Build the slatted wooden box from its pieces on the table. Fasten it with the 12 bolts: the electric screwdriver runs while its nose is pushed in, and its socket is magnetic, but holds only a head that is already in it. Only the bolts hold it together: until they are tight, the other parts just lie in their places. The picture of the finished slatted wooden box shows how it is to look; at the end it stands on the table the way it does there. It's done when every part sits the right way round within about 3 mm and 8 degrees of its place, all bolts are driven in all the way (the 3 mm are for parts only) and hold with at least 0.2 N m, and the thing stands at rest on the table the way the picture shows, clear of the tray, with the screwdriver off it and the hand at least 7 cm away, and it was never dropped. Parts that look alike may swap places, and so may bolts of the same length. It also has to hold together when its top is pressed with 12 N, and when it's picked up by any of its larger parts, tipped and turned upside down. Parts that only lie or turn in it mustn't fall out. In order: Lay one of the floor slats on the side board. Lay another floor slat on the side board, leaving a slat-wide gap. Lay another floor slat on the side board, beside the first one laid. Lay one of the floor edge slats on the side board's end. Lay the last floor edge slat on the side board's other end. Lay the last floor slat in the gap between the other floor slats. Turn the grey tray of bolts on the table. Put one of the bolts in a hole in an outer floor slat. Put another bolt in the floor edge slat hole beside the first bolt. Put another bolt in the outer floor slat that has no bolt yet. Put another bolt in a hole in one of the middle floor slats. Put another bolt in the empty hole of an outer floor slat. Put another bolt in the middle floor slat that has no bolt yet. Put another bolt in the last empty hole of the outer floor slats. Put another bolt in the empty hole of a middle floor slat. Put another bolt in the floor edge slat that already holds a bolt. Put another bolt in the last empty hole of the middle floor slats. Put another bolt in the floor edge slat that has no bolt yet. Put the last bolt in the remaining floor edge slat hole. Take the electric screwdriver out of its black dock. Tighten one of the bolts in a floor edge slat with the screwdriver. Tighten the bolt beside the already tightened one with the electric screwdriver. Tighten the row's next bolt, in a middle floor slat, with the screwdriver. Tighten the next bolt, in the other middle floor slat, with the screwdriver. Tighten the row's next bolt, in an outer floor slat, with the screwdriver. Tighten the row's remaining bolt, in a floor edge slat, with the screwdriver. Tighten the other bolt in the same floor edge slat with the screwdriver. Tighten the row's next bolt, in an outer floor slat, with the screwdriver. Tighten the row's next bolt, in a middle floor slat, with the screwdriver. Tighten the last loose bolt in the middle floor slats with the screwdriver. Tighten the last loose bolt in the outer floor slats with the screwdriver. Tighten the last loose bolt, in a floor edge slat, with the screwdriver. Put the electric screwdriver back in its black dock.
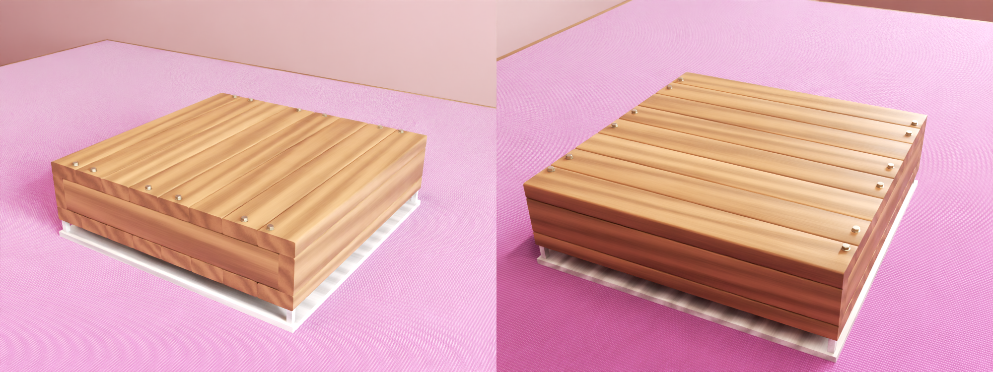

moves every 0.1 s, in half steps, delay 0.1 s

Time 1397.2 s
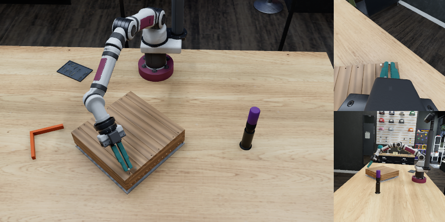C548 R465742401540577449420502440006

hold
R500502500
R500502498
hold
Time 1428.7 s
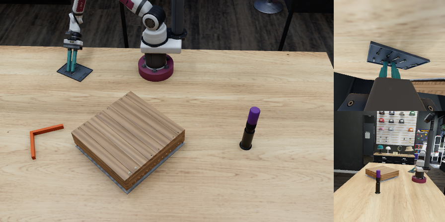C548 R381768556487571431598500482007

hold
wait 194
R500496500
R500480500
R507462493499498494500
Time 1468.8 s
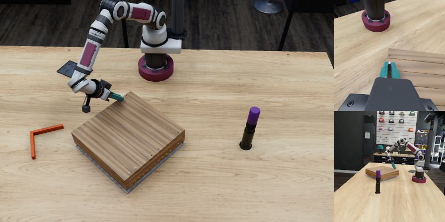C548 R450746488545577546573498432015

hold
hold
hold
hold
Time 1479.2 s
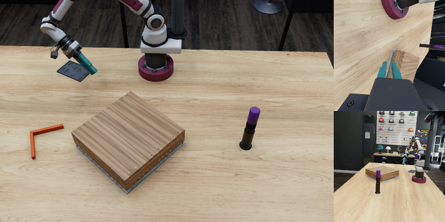C548 R419737518561571466563430466015

R432522565457520535500
R432524565462522540500
R431526567470522545500
R431530567479524549500
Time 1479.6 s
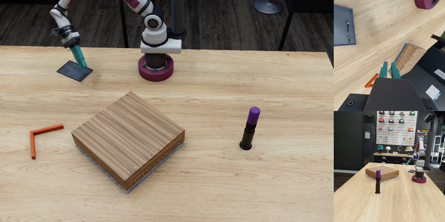C548 R405741532535568436576439477010

R429534569487528552500
R427536568495528554500
R427540568505530552500
R427548568514530549500
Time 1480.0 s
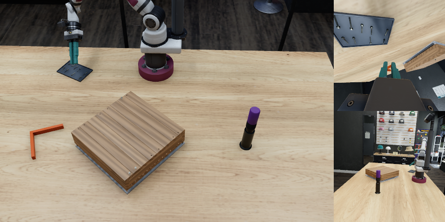C548 R390748546496568426588468466010

R434554562519526540500
R448556552521522530500
R467548535515516519500
R482538519508510510500
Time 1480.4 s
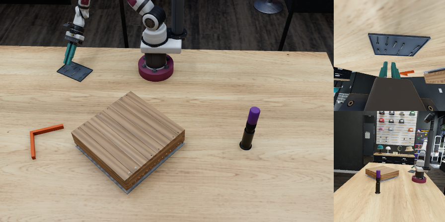C548 R377759558466570438586496449010

R493522507506504503500
R498508502
hold
hold
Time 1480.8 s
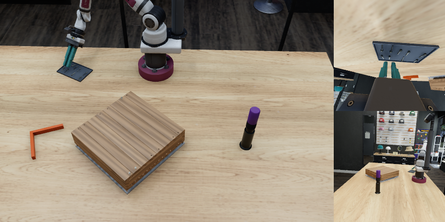C548 R376763560463571440585500447010

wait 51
R500502500
R498510500
R498518500
R498518500
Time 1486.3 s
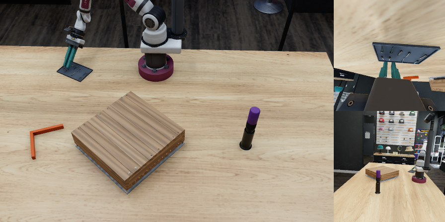C548 R376764560463571441585500447010

R500516502
R500514500
R500510500
hold
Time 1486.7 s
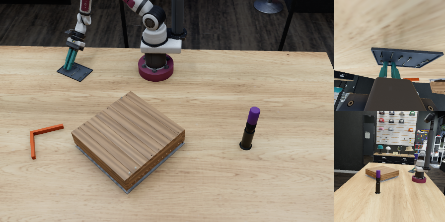C548 R376768559463571440585500447010

hold
R500500500500500500490
hold
hold
hold
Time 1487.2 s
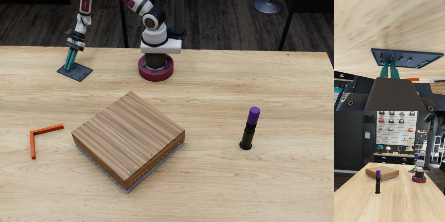C548 R376768560463571441585500447006

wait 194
R500496500
R502482498
R505466493502496502500
R521454471506480509500
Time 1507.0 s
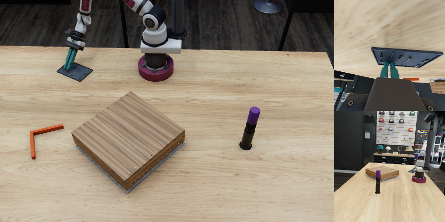C548 R376766560463571441584500446006

R539446450511464516500
R552450434514454523500
R558458425514446525500
R560464423514444527500
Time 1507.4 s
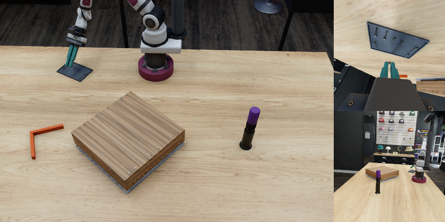C548 R383756550467573439593514467006

R560468423511442528500
R563472422511442528500
R562474424511442528500
R560476425509444528500
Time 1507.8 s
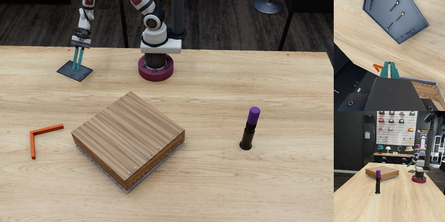C548 R396748534478574436593536509006

R560476425507442530500
R562478424507442530500
R562480424505444529500
R560480425503444529500
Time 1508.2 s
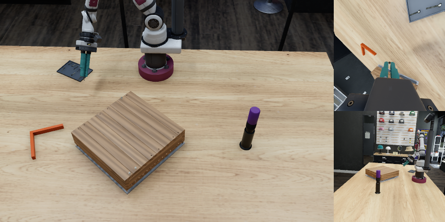C548 R409743518488575435571552547006

R560482425503442531500
R560484427503442531500
R560484427501444531500
R560484427499444530500
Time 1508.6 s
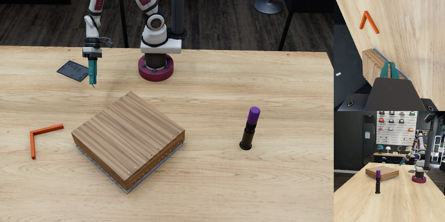C548 R422740502498576436533561572006

R560486425497442530500
R558486425497442530500
R558486425495442530500
R556488427493444529500
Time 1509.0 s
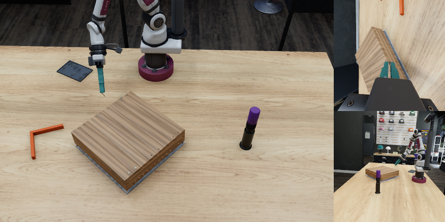C548 R434737486507577437486564576006

R556488427493444529500
R558490427492444531500
R558490427491442531500
R556490425489442529500
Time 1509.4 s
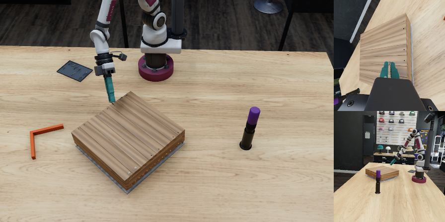C548 R447734470515578439444558559006

R556492425487444528500
R554492424487444528500
R554494424487444528500
R554498424485444528500
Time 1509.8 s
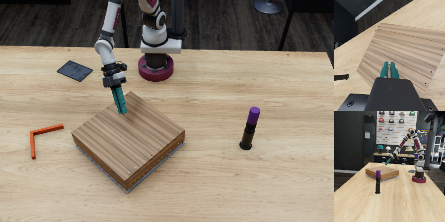C548 R458733454524578442414545525006

R554498422483444527500
R556500423481444527500
R558504423481444527500
R556510423481446525500
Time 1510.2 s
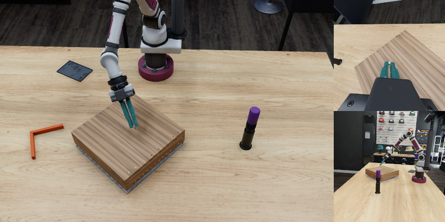C548 R470733438531578445405526482006

R552516426480448523500
R543524439482458519500
R530532455485470514500
R517530473491482506500
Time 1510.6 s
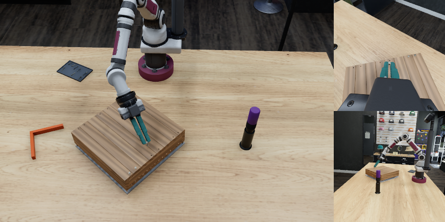C548 R481737423538577449416506446006

R506524491495494503500
hold
R500504500
hold
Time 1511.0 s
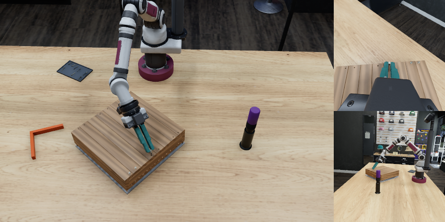C548 R483741420539576449420500440006

hold
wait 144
R500504500
R500506498
R500506498
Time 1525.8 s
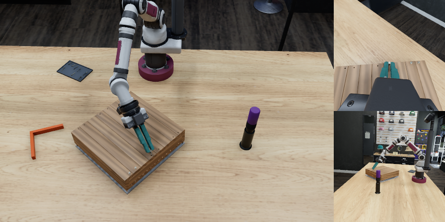C548 R483742420539576449420500440006

R500506500
hold
R500504500
hold
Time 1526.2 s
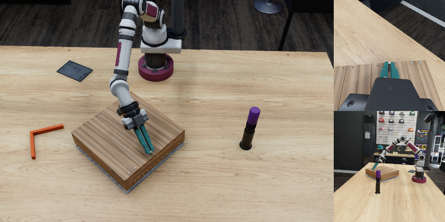C548 R483743419539576448420500440006

R502502500
R502504500
hold
R500504500
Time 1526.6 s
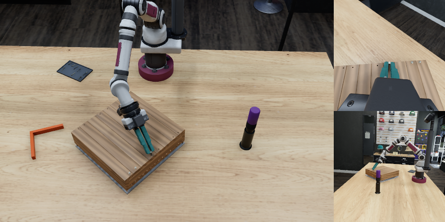C548 R483744419539576448420500440006

hold
R500504498
R500504498
R500506500
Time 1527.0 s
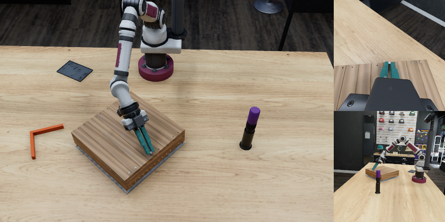C548 R483744419539576449420500440006

R500508500
R500506500
hold
hold
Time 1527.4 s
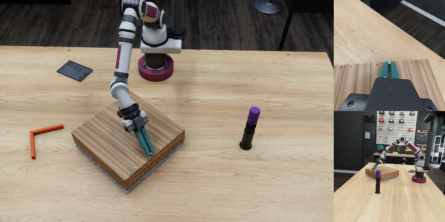C548 R483746419539576449420500440006

hold
hold
hold
hold
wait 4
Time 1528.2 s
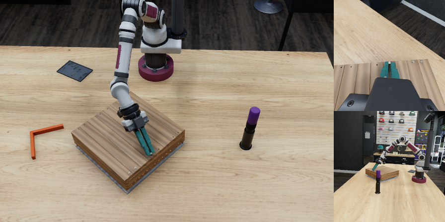C548 R483746419539576449420500440006

hold
hold
hold
hold
